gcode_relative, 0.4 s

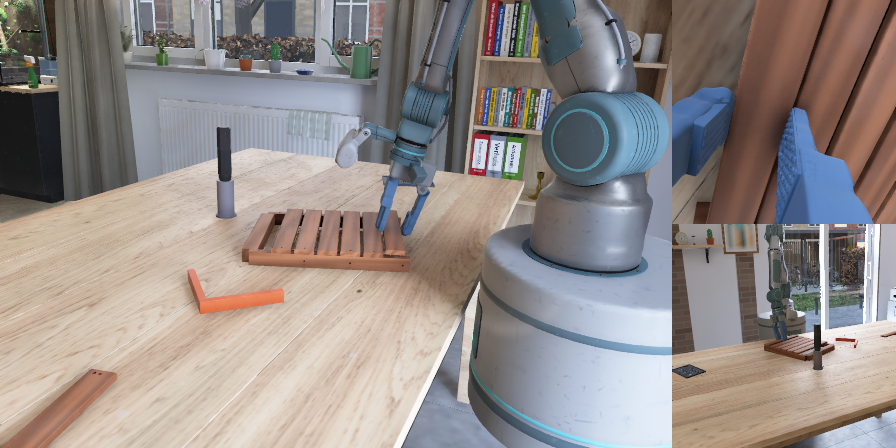R 395 -167 48, 23 8 -97, 90 36 24, 34. Base. Camera 63 860 405, 37 -87 -32, -91 -40 3

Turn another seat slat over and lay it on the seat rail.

G91 G1 X-0.4 Y-0.3 Z-4.5 A0.0 B0.0 C0.0 S0.4
